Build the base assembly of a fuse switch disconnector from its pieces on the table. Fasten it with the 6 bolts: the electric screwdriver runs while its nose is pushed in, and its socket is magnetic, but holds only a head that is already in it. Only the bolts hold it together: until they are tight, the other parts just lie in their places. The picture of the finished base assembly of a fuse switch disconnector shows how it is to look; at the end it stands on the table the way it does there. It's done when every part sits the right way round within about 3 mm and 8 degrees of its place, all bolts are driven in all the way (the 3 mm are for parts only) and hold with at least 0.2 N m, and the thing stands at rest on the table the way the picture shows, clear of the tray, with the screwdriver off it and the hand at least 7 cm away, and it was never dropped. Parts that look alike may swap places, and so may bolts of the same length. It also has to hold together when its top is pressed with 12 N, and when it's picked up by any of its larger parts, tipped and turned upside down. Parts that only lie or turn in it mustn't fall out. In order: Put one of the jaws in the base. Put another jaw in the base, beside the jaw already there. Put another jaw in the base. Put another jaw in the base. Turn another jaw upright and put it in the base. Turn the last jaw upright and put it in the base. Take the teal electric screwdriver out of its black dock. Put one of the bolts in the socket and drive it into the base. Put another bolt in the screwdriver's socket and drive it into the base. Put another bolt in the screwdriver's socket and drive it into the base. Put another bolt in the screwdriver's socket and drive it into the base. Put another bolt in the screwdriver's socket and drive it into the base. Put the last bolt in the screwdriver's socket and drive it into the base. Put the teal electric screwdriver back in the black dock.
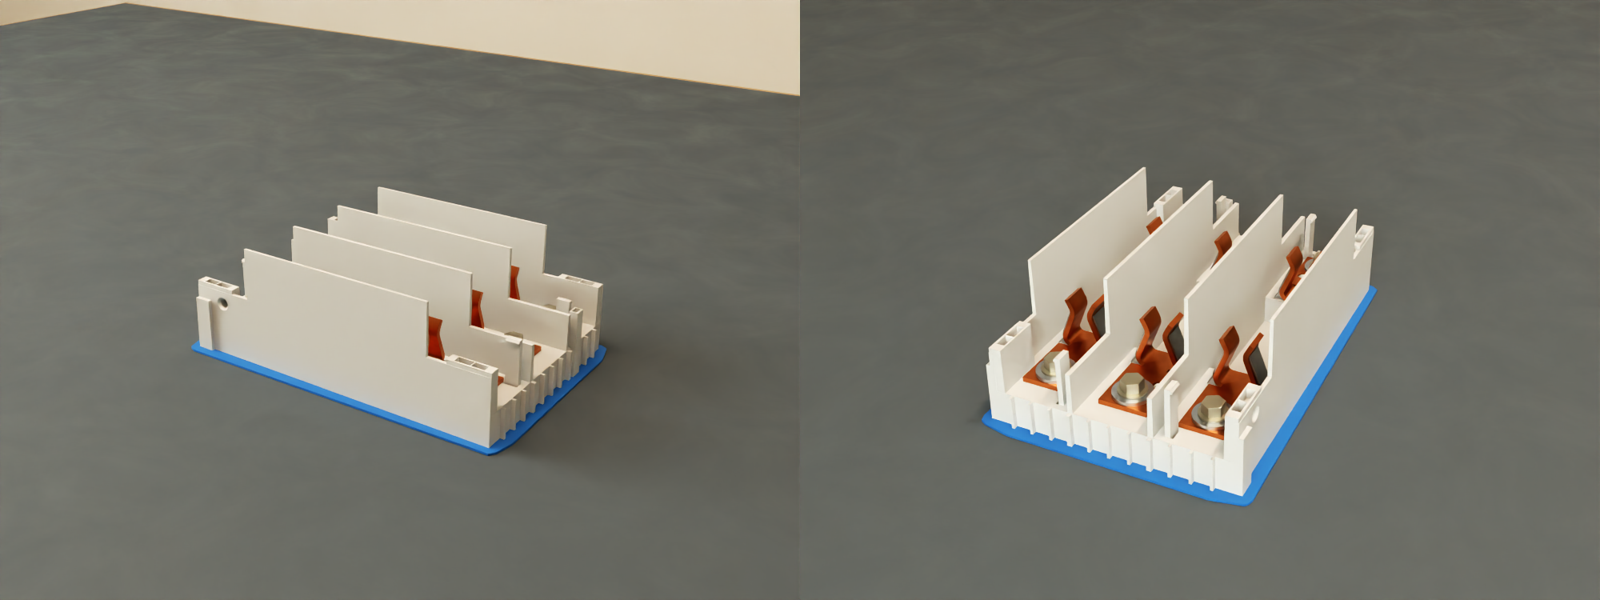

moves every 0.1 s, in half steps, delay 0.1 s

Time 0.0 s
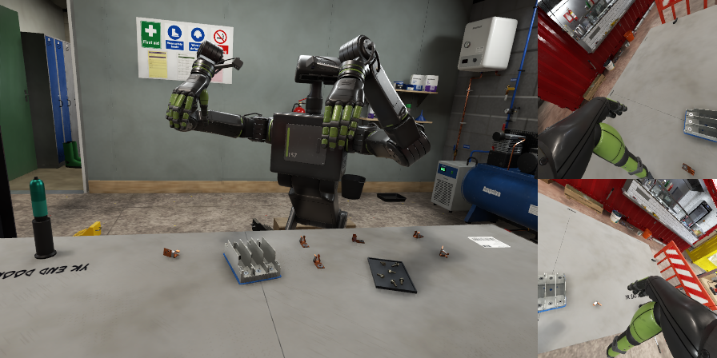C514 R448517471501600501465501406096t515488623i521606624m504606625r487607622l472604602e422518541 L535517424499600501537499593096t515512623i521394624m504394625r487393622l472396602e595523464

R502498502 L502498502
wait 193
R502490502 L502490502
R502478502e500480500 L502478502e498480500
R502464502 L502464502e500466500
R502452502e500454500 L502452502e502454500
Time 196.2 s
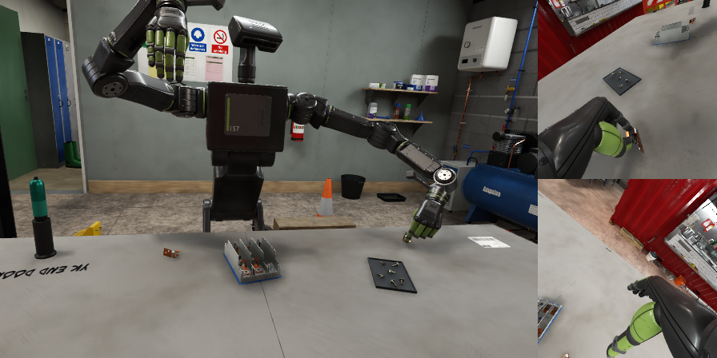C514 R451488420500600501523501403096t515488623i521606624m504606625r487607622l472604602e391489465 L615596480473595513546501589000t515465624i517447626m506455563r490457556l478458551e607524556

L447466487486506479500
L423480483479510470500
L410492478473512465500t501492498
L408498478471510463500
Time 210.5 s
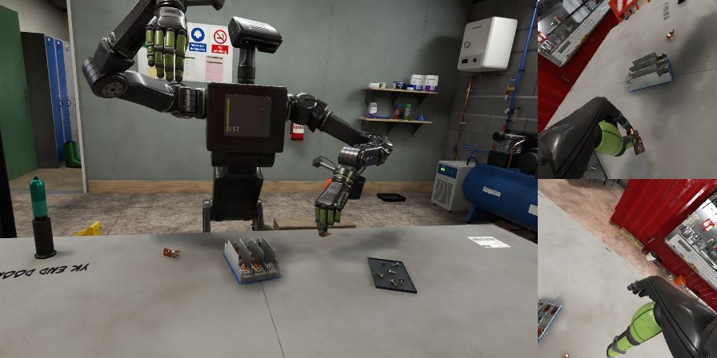C514 R451488420500600501523501403096t515488623i521606624m504606625r487607622l472604602e391490465 L540584458499600501558500581000t515464624i516444626m507455565r490458558l479459553e599538539

L411492482500442500500
L411494482500438500500
L411494484500438500500
L409492486498440500500e393544416
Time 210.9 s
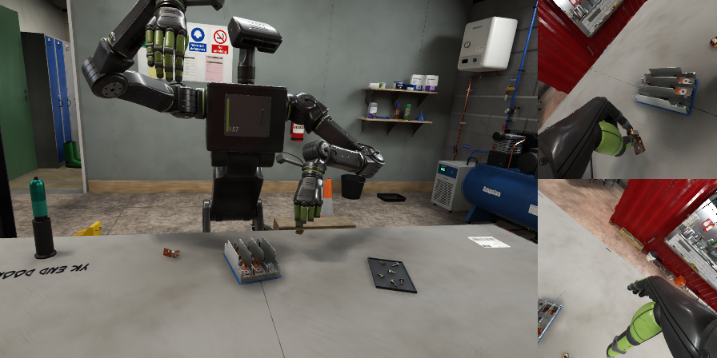C514 R451488420500600501522501403096t515488623i521606624m504606625r487607622l472604602e391490465 L520582453499600501514499599000t515464624i516444626m507455565r490458558l479459553e581553521

L413496486500442498500
L419500487500446498500
L433504490500458498500
L452510494500470500500
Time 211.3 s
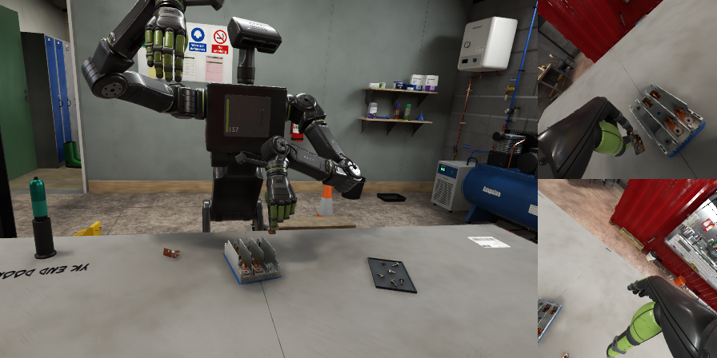C514 R451488420500600501523501403096t515488623i521606624m504606625r487607622l472604602e391490465 L504582450499600500477499597000t515464624i516444626m507455565r490458558l479459553e563558509

L474514498500482500500
L492514501
L500508502
hold
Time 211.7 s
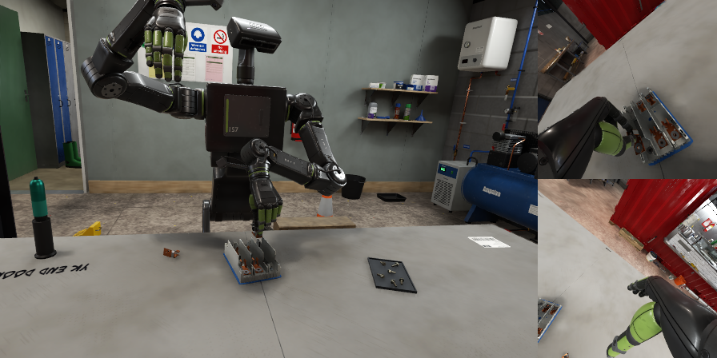C514 R451488420500600501523501403096t515488623i521606624m504606625r487607622l472604602e391490464 L497585449499600500462499593000t515464624i516444626m507455565r490458558l479459553e552560506

hold
hold
hold
hold
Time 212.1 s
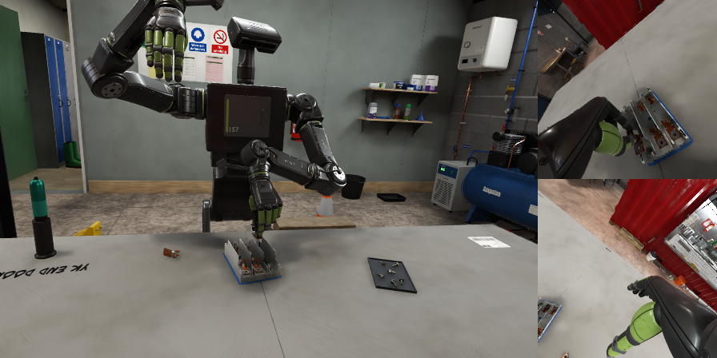C514 R451488420500600501523501403096t515488623i521606624m504606625r487607622l472604602e391490465 L497585449499600500462499593000t515464624i516444626m507455565r490458558l479459553e552560506

hold
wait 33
L502502502500498500500t501494498
L502508502500496500500
L502516500500494500500
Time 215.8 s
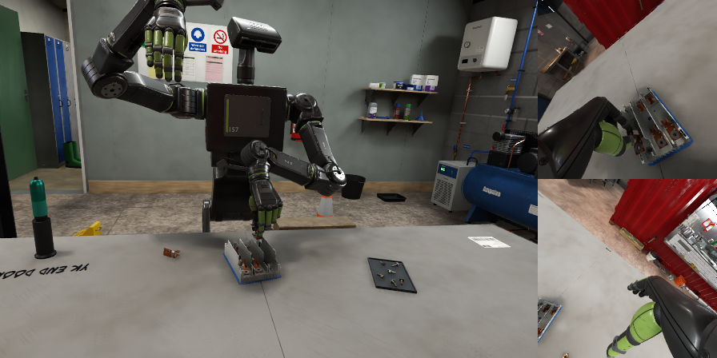C514 R451488420500600501523501403096t515488623i521606624m504606625r487607622l472604602e391490465 L497586449499600500462499592000t515464624i516444626m507455565r490458558l479459553e552561506

L502522498500492500500
L502526500
L500526502498498500500
L500522504
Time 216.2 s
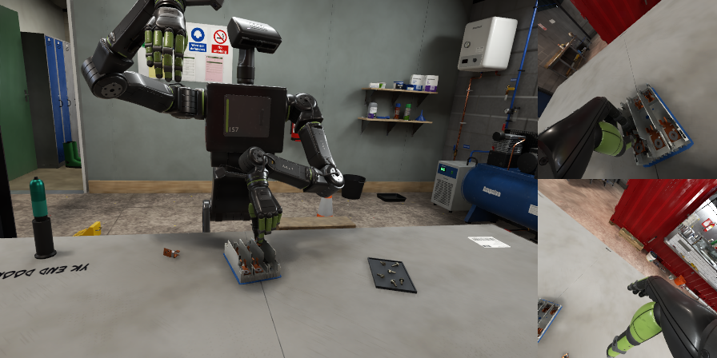C514 R450488420500600501523501403096t515488623i521606624m504606625r487607622l472604602e391490465 L497591448499600500458499591000t515464624i516444626m507455565r490458558l479459553e551562507

L499514506
L500508504
L500506504
hold
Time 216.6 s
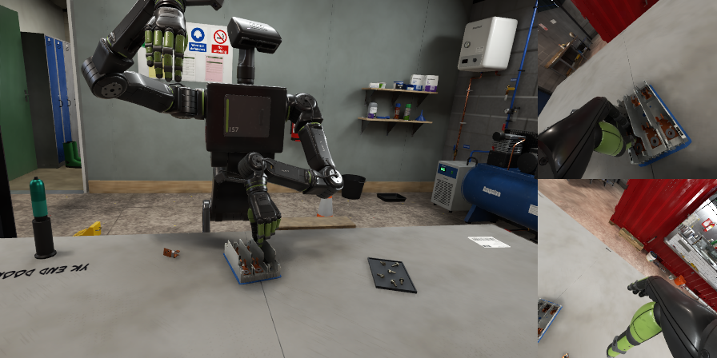C514 R451488420500600501523501403096t515488623i521606624m504606625r487607622l472604602e391490465 L497594449499600500458500591000t515464624i516444626m507455565r490458558l479459553e551564509

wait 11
L502500502
L502502502502500500500i501507497e502494498
L504506502
L506506501
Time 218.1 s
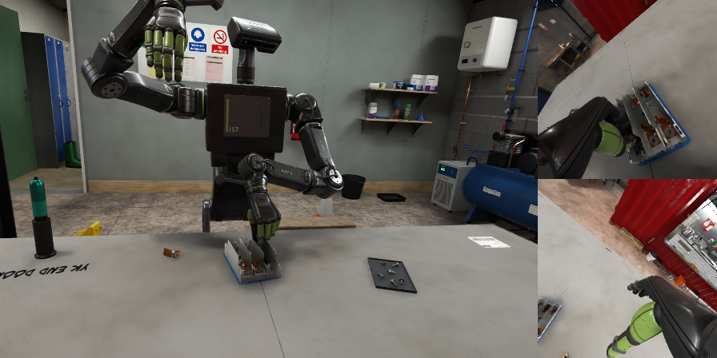C514 R451488420500600501523501403096t515488623i521606624m504606625r487607622l472604602e391489465 L497595449499600501458499591000t515464624i516445625m507455565r490458558l479459553e551563509

L506506503i501506498
L502496502
L502496502
hold
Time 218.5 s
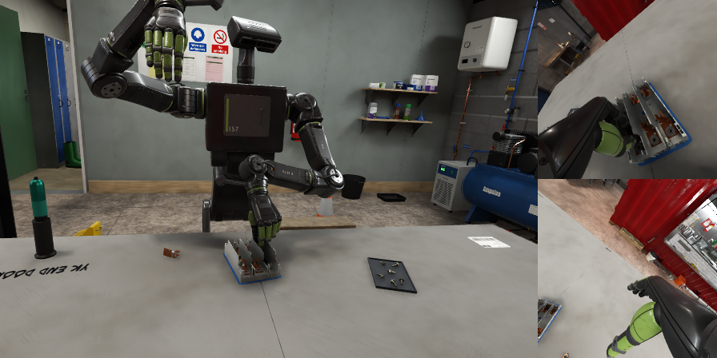C514 R450488420500600501522501403096t515488623i521606624m504606625r487607622l472604602e391490465 L498596449500600501458499591000t515464624i516445625m507455565r490458558l479459553e552563510

hold
hold
hold
hold
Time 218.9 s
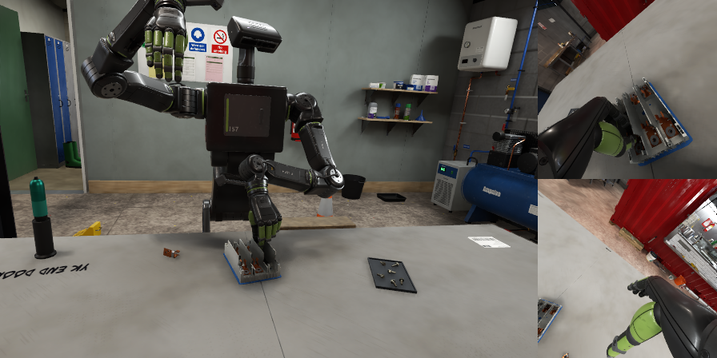C514 R451488420500600501523501403096t515488623i521606624m504606625r487607622l472604602e391490465 L498596449499600501458499591000t515464624i516445625m507455565r490458558l479459553e552563510

Lt501495499i501504499
Lt500499500i500501500
Lt500501500i500499500
Lt500504500i499497500
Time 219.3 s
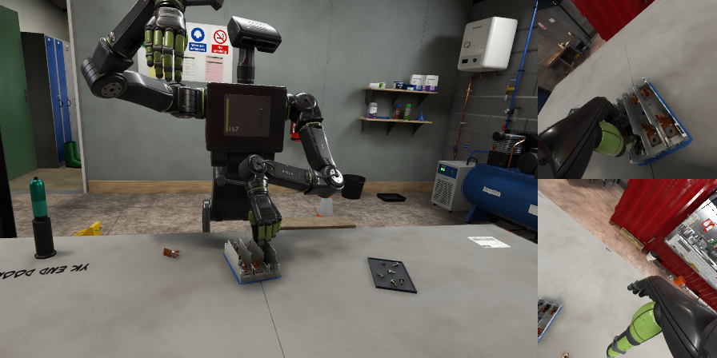C514 R451488420500600501523501403096t515488623i521606624m504606625r487607622l472604602e391490465 L498596449499600501458499591000t516465625i516444626m507455565r490458558l479459553e552563510

Lt500505500i499494500
Lt500508500i499490500m500500502r500500502l500501502
L502498502t500504500i499493500m500499504l499500503
Lm500501506r500503504l500502505
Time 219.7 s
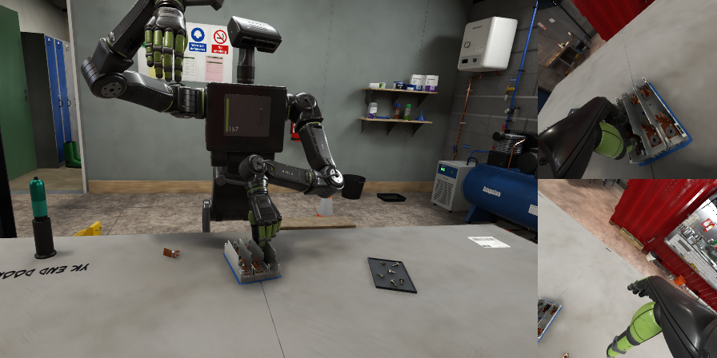C514 R451488420500600501523501403096t515488623i521606624m504606625r487607622l472604602e391490465 L498596449499600501458499591008t515470625i515439625m507455566r490458559l479459553e552563510

Lr500502504
Lm499500502l501501503
L502496502m499500502r500500502
L502490502m500500502r500500502l500500501
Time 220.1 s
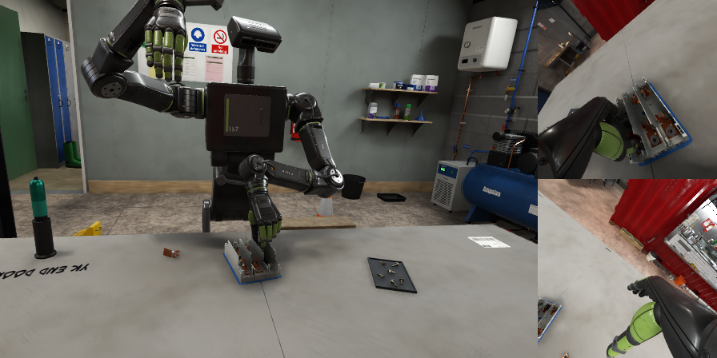C514 R451488420500600501523501403096t515488623i521606624m504606625r487607622l472604602e391490465 L498596449499600501458499591012t515472625i515435626m507456571r490461564l479461558e552563510

L502482502m500500502
L500466502m500500502r500499501
L500454502
L500456502
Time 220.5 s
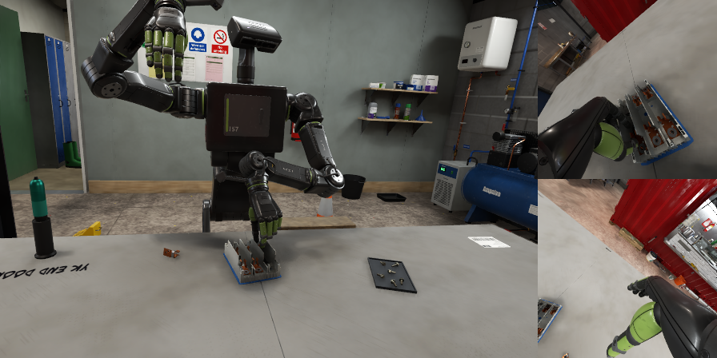C514 R451488420500600501523501403096t515488623i521606624m504606625r487607622l472604602e391490465 L498592449499600501458499591012t515472625i515435626m506456573r490461565l478461559e551563509

L500466502
L500480502
L502492502
hold
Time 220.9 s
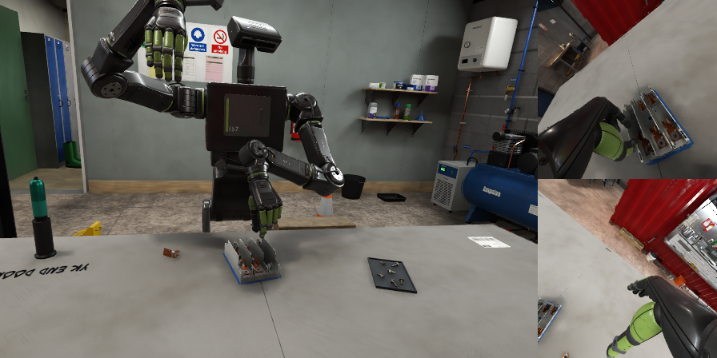C514 R450488420500600501523501403096t515488623i521606624m504606625r487607622l472604602e391490465 L497585449499600501458499591012t515472625i515435626m506456574r490460565l478461559e551561506

hold
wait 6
L502498502498500502500
hold
hold
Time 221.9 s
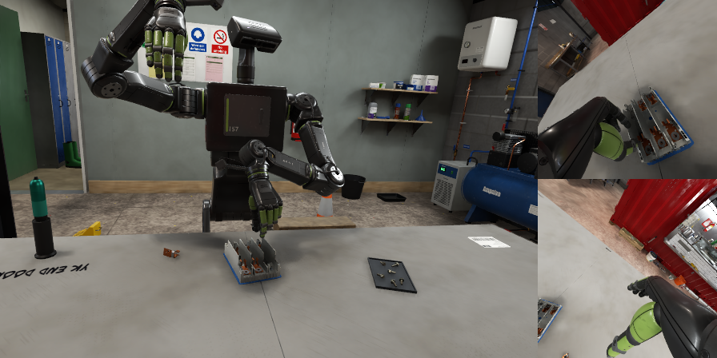C514 R451488420500600501523501403096t515488623i521606624m504606625r487607622l472604602e391490465 L497585449499600500458499591012t515472625i515435626m506456574r490460565l478461559e551561507

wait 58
L502496502
L504490502
L512482503
L530474507
